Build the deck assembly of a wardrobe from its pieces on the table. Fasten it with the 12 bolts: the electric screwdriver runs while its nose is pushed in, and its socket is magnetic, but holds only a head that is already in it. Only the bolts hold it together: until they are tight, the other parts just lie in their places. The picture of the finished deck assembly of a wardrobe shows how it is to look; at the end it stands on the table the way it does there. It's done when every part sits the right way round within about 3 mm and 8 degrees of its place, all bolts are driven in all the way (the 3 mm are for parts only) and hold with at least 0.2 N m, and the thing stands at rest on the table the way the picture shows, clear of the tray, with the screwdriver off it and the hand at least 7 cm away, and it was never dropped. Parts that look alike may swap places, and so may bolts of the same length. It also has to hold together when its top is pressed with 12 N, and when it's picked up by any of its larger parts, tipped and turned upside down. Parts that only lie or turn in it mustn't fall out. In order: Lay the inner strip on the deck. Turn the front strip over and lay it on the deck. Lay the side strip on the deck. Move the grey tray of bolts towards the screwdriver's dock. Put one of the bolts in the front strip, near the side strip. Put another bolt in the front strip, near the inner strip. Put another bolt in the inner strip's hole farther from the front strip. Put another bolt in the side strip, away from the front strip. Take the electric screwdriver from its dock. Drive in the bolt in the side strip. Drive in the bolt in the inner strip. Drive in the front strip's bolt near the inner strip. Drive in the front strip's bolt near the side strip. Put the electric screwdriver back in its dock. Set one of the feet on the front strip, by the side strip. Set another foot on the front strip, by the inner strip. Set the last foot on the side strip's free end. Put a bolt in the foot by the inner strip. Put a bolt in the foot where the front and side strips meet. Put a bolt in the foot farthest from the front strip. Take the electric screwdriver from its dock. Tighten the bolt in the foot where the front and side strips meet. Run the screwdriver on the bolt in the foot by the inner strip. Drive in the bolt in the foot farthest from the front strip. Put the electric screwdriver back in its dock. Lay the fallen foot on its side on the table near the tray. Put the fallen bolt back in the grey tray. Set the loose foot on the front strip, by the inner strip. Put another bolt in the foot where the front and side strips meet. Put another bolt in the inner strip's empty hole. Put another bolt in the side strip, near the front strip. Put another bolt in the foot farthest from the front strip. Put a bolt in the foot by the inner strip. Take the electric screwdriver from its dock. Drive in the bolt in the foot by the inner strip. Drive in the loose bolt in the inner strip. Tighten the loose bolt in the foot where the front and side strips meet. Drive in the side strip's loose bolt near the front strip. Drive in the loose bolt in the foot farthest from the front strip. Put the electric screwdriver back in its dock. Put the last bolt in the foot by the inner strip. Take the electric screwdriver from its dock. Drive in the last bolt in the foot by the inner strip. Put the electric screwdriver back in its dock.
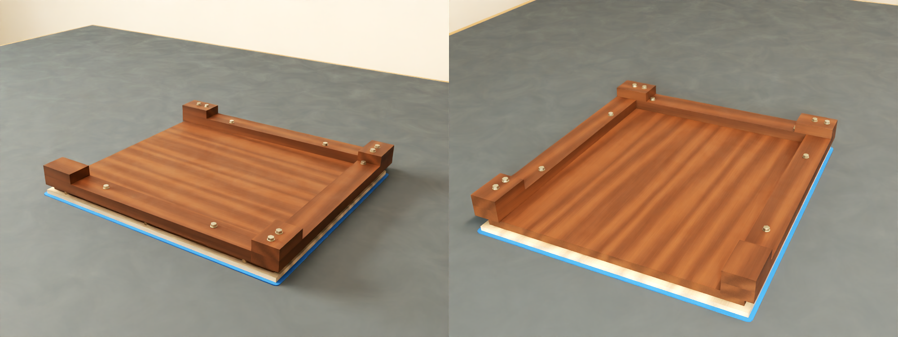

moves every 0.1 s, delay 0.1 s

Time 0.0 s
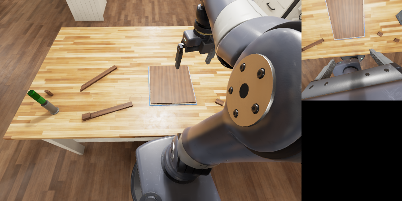C558 R537594353499600500598501520110e527521271

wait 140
R498501500500501500496
R493503499500503500500
R486506499500505500493
R478511499500509500500
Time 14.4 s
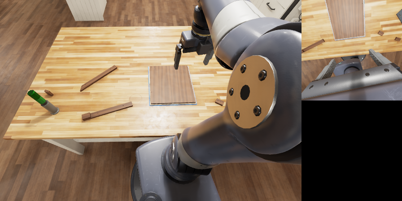C558 R535595353499600500598501517102e527521271

R469515499500512500496
R460517498500515500500
R455519497500517501496
R454522497500518501500
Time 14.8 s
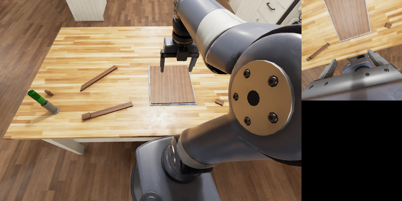C558 R520602352500600499600500498095e528521271

R454522496500518501496
R454521496500517501500
R454521496500517501497
R455522496500518501500
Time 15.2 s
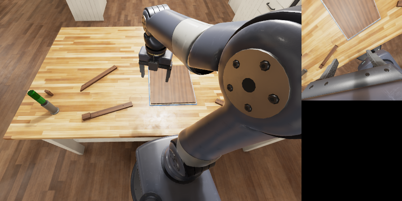C558 R500611351500600499596500471087e528520277

R454524497500518501496
R453523497501517501500
R452522498501517501496
R454520498500518501500
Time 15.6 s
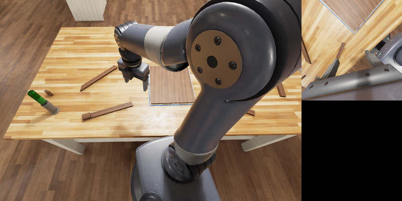C558 R477623349500600500583499444079e519522290

R456519498500518501496
R455520496500518501500
R454520495500517501496
R453520495500518501500
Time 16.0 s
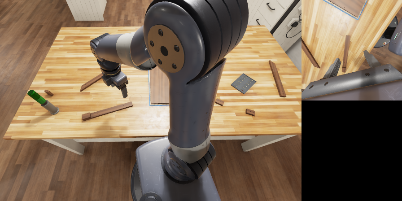C558 R457632348501600499565499424071e506526299

R453521496500518501497
R454521497500518501500
R459519497500516501500
R465517498500514501500
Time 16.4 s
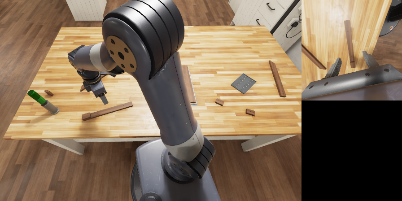C558 R440640347501600499545499411068e495531304

R472514499500511501500
R482509499500507501500
R490505500500504501500
hold
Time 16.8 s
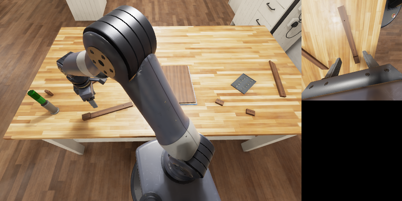C558 R428646346500600499531499405068e485538308

hold
R501499499501500500500
hold
R501499499500500500500
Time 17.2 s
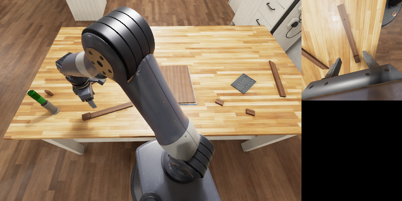C558 R428646346500600500531500405068e484538307

hold
hold
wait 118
R501500500500500500490
R503505500
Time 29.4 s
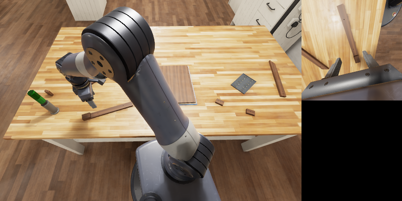C558 R428646346500600499531499405068e485538307

R505512500500500500486
R508523499
R510534498500500500494
R511539499
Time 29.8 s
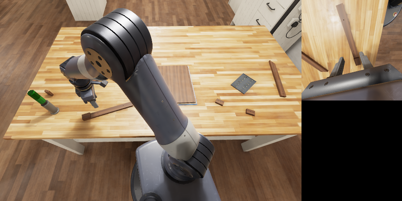C558 R430654346500600499531499405045e482541310

R511539501500499500500
R510536501
R507528501
R505522500
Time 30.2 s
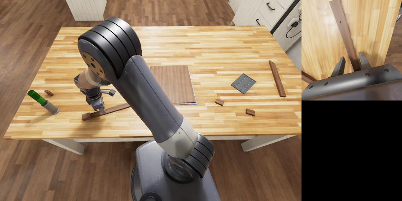C558 R434670346501600499532499405043e477547315

R503516500
R501511500
R500507500
hold
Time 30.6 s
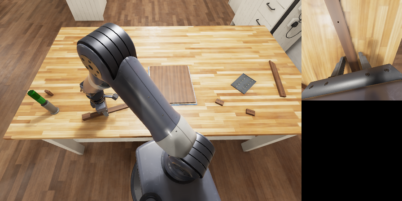C558 R435677347501600499531499405043e474550317

R501500500
R501499500500500501474
hold
hold
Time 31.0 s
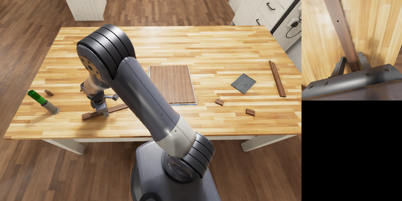C558 R435678347500600499531499405038e475550317

hold
hold
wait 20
R501497500
R501494500
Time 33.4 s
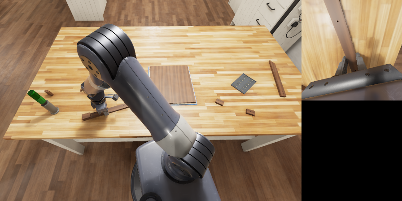C558 R435678347500600499532499405028e475550317

R503489501500499500500
R507483502500497500500
R516480504500495500500
R525480508500492500500
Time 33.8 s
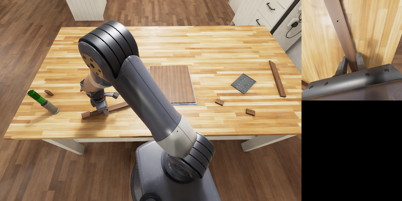C558 R436673347500600499534499406028e477547316

R535482512500488500500
R543485514500485500500
R547489516500484499500
R548490517500483499500
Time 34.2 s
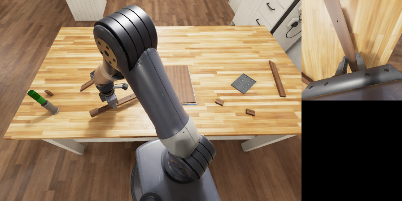C558 R450666352499600499549500413028e488540316

R548491518500483500500
R550492519501483500500
R549493518501483499500
R550492517500483499500
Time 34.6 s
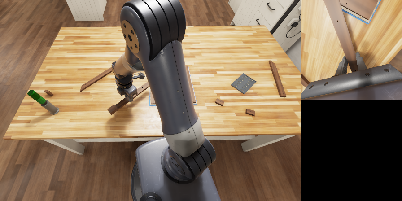C558 R471662359499600499570500428028e500535318

R549490518500484499500
R547490520500484500500
R547491521500483500500
R548493520500483499500
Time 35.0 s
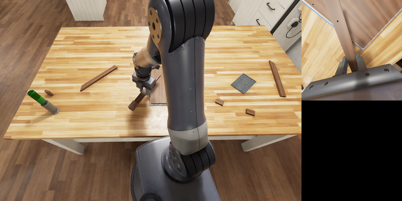C558 R492658367499600499586500448028e512533320

R548493520501483499500
R549492519500483499500
R549491517500483499500
R548490516500483500500
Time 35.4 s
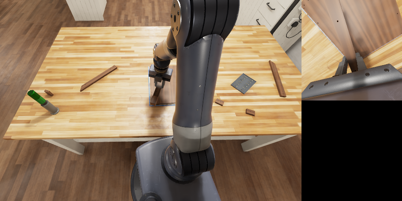C558 R513655376499600499596500472028e521532322

R544489514500485500500
R539490513500487499500
R530493510501490499500
R520496507500493500500
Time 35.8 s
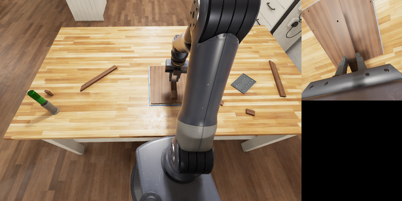C558 R532651382499600499600501494028e530533323

R510498504500496500500
hold
R501499500
hold
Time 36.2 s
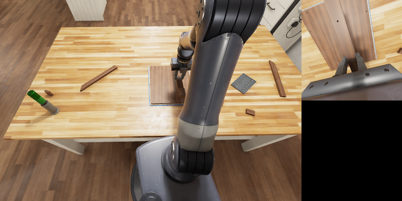C558 R538650384500600499600500502028e532533323

hold
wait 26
R504503501
R509507502
R519512505
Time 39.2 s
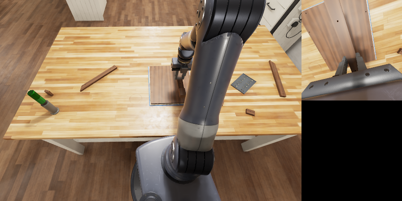C558 R539651385499600499600501501028e533534324

R529517508
R535522509
R536524508
R533525507501499499500
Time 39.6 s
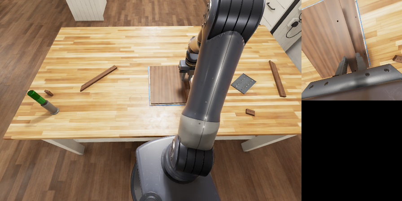C558 R552660388499600499600501501028e539539330

R526523506
R517520504
R509516501
R504511500
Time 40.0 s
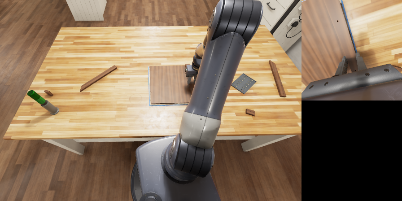C558 R562671390500600500600500502028e546547338

R501506500
hold
hold
hold
hold
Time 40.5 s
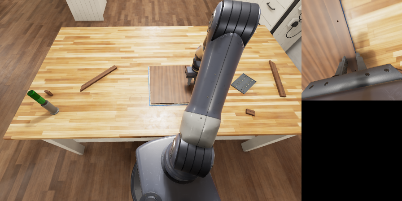C558 R562672390500600500600500502028e547548339

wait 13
R500500499
R500501499
R500503499
R500503499
R500503499
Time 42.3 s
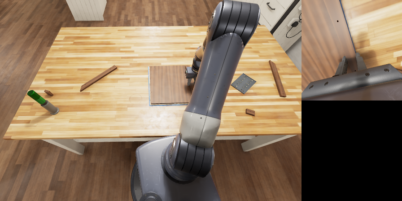C558 R562673390500600500600500502028e547548340

R500503498
R500502499
hold
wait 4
R500501499500500501515
